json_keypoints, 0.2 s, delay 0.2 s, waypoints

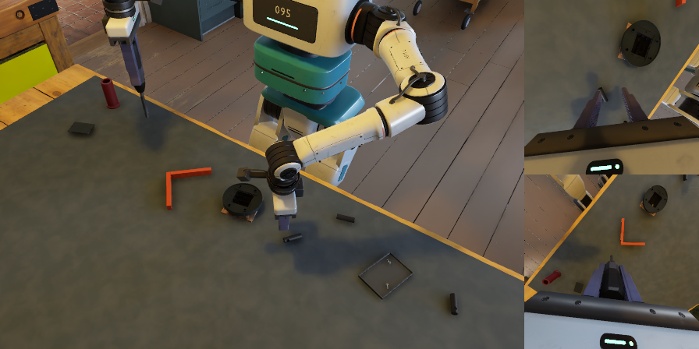R 483 -210 321, 0 1 -100, 78 63 1, 32. L 469 242 85, -20 -11 -97, -73 -65 22, 48. Base. Camera 1030 609 930, -55 -42 -72, -61 79 0
{"right": {"points": [482.3, -211.1, 441.2, 462.7, -226.6, 321.0, 503.0, -194.1, 321.4]}, "left": {"points": [492.6, 255.1, 202.3, 444.0, 219.9, 93.0, 493.7, 263.9, 77.9]}, "base": [0.0, 0.0, 0.000]}

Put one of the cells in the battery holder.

{"right": {"points": [467.9, -305.6, 441.6, 451.9, -318.5, 321.5, 484.4, -292.2, 321.6]}, "left": {"points": [489.3, 252.1, 192.0, 453.1, 242.3, 74.8, 483.5, 287.1, 74.2]}, "base": [0.3, 0.0, -0.001]}
